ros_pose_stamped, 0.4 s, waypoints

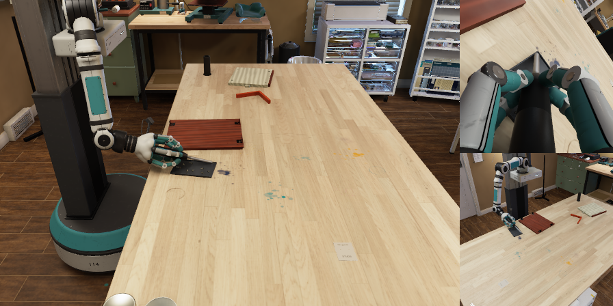R 473 -431 813, 93 17 -34, 12 -98 -15, 25, tips 0 -20 145, 17 -6 146, 12 16 146, -13 18 146, -22 -7 146. Base. Camera 683 -1569 1505, -2 86 -52, 100 2 0
pose: {position: {x: 0.4726, y: -0.4307, z: 0.8129}, orientation: {x: -0.818, y: -0.008, z: -0.568, w: 0.096}}
gripper: {position: 0.0254}
thumb: {thumb_x: 0.0000, thumb_y: -0.0198, thumb_z: 0.1454}
index: {index_x: 0.0170, index_y: -0.0055, index_z: 0.1459}
middle: {middle_x: 0.0118, middle_y: 0.0159, middle_z: 0.1457}
ring: {ring_x: -0.0129, ring_y: 0.0185, ring_z: 0.1464}
little: {little_x: -0.0217, little_y: -0.0069, little_z: 0.1460}
base: {forward: 0.0000, left: 0.0000, turn_left: 0.000}

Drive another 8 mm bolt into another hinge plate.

pose: {position: {x: 0.4790, y: -0.4305, z: 0.8140}, orientation: {x: -0.820, y: 0.014, z: -0.561, w: 0.111}}
gripper: {position: 0.0109}
thumb: {thumb_x: -0.0010, thumb_y: 0.0039, thumb_z: 0.1304}
index: {index_x: -0.0141, index_y: 0.0045, index_z: 0.1229}
middle: {middle_x: -0.0093, middle_y: -0.0111, middle_z: 0.1217}
ring: {ring_x: 0.0068, ring_y: -0.0158, ring_z: 0.1164}
little: {little_x: 0.0153, little_y: 0.0087, little_z: 0.1141}
base: {forward: 0.0001, left: -0.0001, turn_left: 0.000}
